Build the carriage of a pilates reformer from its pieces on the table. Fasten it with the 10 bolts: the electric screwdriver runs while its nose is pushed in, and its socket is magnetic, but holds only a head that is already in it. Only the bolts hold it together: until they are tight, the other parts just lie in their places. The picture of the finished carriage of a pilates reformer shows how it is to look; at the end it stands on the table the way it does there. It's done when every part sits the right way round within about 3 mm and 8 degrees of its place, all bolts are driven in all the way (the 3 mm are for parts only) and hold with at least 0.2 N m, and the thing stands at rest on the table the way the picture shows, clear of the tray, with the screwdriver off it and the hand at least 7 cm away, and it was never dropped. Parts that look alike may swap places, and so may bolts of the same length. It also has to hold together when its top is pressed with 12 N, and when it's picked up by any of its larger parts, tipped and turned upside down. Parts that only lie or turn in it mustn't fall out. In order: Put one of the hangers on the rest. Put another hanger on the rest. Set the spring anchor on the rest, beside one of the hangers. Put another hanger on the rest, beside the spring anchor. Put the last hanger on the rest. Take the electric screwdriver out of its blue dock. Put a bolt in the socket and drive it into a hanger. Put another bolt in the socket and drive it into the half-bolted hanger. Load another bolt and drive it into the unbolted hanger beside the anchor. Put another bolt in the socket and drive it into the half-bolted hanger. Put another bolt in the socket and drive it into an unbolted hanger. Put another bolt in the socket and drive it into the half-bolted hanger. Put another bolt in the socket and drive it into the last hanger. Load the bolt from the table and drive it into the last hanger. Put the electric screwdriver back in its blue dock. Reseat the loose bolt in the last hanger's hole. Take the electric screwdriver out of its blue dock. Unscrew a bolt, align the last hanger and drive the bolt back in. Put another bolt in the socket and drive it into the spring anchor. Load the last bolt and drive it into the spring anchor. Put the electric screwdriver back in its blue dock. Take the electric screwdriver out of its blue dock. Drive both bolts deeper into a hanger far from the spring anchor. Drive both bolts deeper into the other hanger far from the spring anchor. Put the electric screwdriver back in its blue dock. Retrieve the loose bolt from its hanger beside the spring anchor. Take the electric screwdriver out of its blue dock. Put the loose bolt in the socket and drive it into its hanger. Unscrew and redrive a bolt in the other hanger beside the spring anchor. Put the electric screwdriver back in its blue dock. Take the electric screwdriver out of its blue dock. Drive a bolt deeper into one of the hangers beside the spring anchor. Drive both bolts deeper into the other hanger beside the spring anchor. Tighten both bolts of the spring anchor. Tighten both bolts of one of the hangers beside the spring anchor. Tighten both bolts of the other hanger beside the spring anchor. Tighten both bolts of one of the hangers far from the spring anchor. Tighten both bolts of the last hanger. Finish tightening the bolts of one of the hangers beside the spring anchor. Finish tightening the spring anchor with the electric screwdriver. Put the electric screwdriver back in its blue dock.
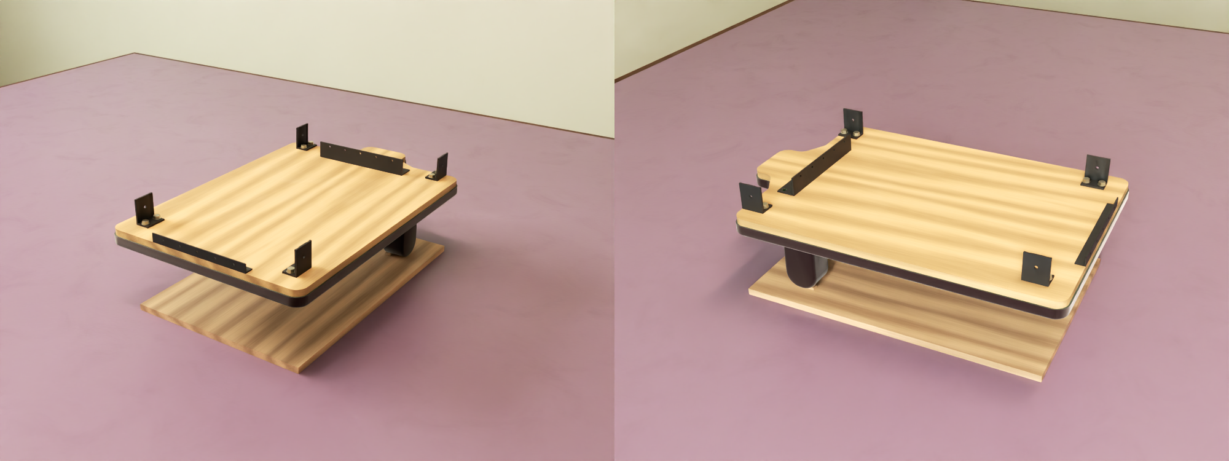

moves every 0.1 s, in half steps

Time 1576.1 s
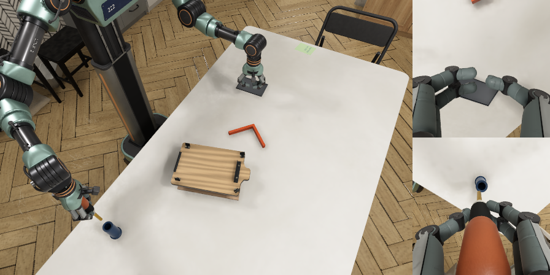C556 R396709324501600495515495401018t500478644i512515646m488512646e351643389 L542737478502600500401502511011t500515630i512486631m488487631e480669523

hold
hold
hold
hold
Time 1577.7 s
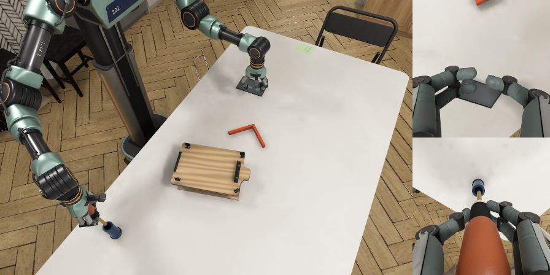C556 R398715321500600496515496401018t500478644i512515646m488512646e353646389 L545738476501600501401501511011t500515630i512486631m488487631e480669523

hold
hold
R498494504
hold
hold
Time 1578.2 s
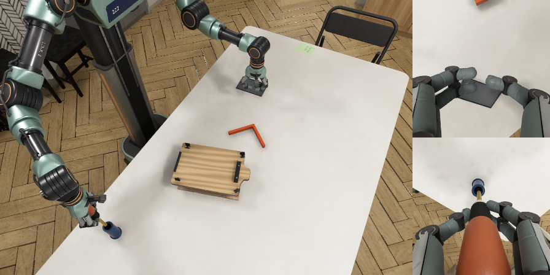C556 R398716321500600495515495401018t500478644i512515646m488512646e353646389 L545738477501600501401501511011t500515630i512486631m488487631e480669523

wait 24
R498496504
R498500504
R498506507
R498514507
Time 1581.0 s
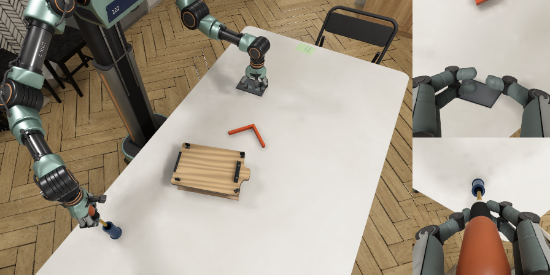C556 R398717322500600495515495401018t500478644i512515646m488512646e353647389 L545738477501600501401501511011t500515630i512486631m488487631e480669523

R498524507499502498500
R498536507
R496544505
R497552502
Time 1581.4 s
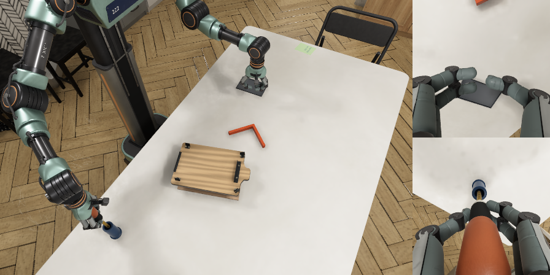C556 R398725322501600495514495401018t500478644i512515646m488512646e356651391 L545738477501600501401501511011t500515630i512486631m488487631e480669523

R500552503
R501552504
R501542504
R498534504
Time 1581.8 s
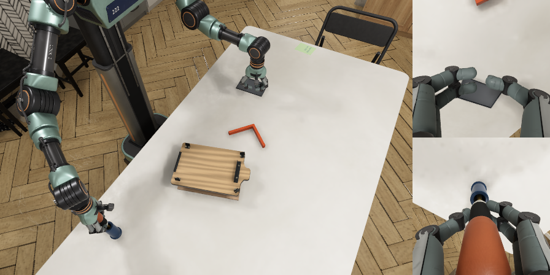C556 R398736322501600496514495401018t500478644i512515646m488512646e362657393 L545738477501600501401501511011t500515630i512486631m488487631e480669523

R498524504
R498514504
R500506503
hold
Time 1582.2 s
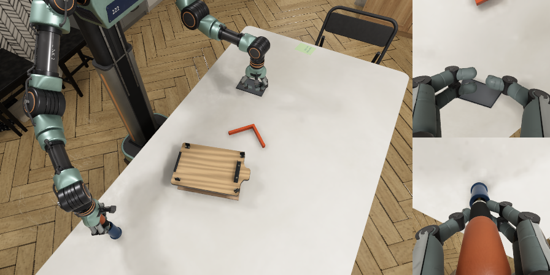C556 R397741322501600495514495401018t500478644i512515646m488512646e365658394 L545738477501600501401501511011t500515630i512486631m488487631e480669523

R501496504
hold
hold
hold
R498496504
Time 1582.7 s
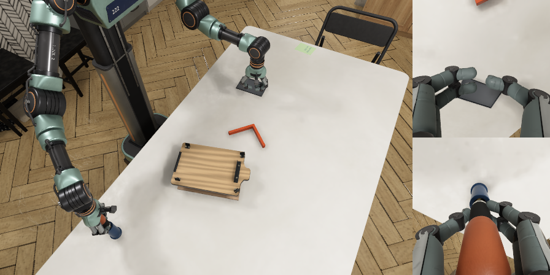C556 R398741322501600495514495401018t500478644i512515646m488512646e365658394 L545738477501600501401501511011t500515630i512486631m488487631e480669523

R500500503
R500504503
R500504503
R500504503
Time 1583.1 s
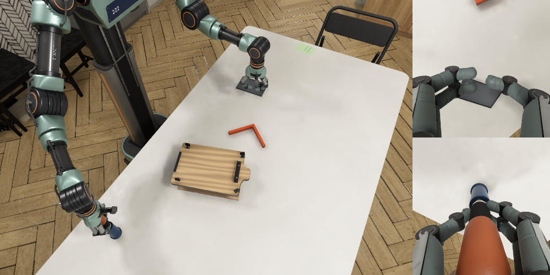C556 R398743322501600495514495401018t500478644i512515646m488512646e366659394 L545738477501600501401501511011t500515630i512486631m488487631e480669523

R500502503
R501502504
R499494506
hold
